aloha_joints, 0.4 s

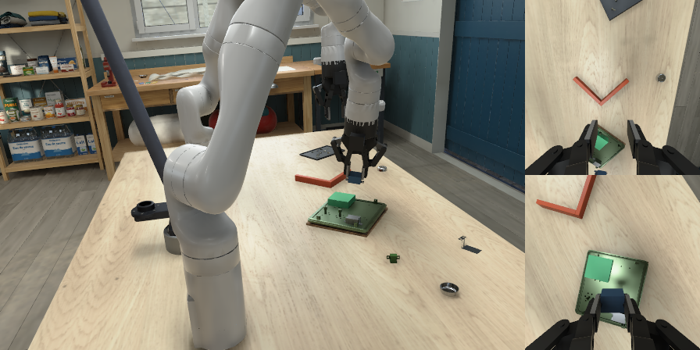R joints 35 33 -2 97 -14 42 34, 436 25 893, 0 23 -97, 87 -47 -11, 31. L joints 50 37 79 101 -42 77 -51, 474 297 982, 0 -8 -100, 100 0 0, 41. Camera 70 -945 1265, 12 93 -34, 99 -16 -7
[0.872, 0.645, 1.380, 1.770, -0.728, 1.347, -0.885, 0.48, 0.616, 0.584, -0.038, 1.694, -0.249, 0.737, 0.588, 0.36]

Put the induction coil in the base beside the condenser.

[0.924, 0.673, 1.412, 1.762, -0.691, 1.325, -0.927, 0.48, 0.783, 0.668, 0.131, 1.698, -0.141, 0.767, 0.304, 0.26]
